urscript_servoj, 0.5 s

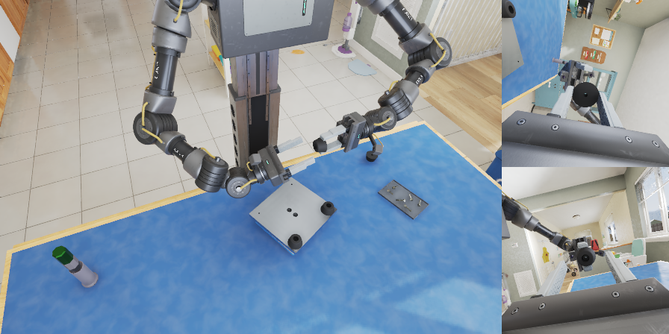R joints 24 29 -46 87 -36 48 28, 452 -38 307, 1 95 31, 100 -1 0, 72. L joints 38 42 -76 107 -4 19 -45, 448 25 311, 17 -98 0, 0 0 100, 44. Torso joints 897. Base. Camera 981 -349 929, -63 18 -75, 31 95 -2
servoj([0.4190, 0.5018, -0.7988, 1.5102, -0.6226, 0.8327, 0.4827]) # right
rq_move(87) # right
servoj([0.6631, 0.7314, -1.3215, 1.8640, -0.0670, 0.3263, -0.7790]) # left
rq_move(152) # left
set_torso([0.897])
set_base([0.000, 0.000, 0.0000])

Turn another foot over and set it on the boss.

servoj([0.4348, 0.4509, -0.8206, 1.5037, -0.6195, 0.7835, 0.4771]) # right
rq_move(175) # left
set_base([0.000, 0.000, 0.0003])
